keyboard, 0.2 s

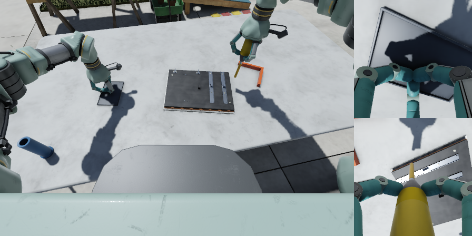R 270 408 539, -1 100 -2, -85 -1 -53, 28, tips 0 -23 131, 19 10 132, -19 10 132. L -336 575 504, 0 100 0, 79 0 -61, 0, tips 0 8 133, 7 -4 133, -7 -4 133. Base. Head 0 59. Camera 1343, 0 86 52, 100 0 0

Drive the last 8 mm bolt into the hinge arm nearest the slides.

R> x15
